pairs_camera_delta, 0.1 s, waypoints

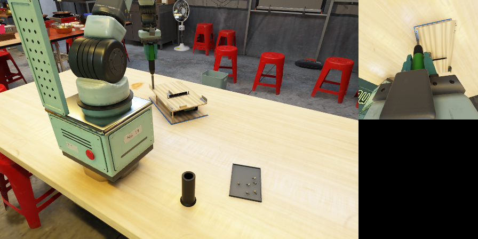R -137 -306 1171, 0 86 52, 91 -22 36, 30. Camera 579, -1 -86 -51

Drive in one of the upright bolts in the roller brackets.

position x=+0 y=+3 z=+2 rotation rx=-0.6 ry=+0.1 rz=-0.2 grip=-30
